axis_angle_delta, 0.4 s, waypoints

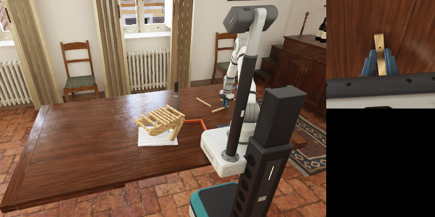R 531 -164 18, 0 0 -100, -96 -29 0, 15. Base. Camera -794 689 874, 84 -22 -50, -25 -97 0

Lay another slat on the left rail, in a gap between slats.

position: 1.2 9.9 12.5; rotation: -0.02 -0.02 1.00 16.8; gripper: 1.1
base: 0.0 0.0 0.0
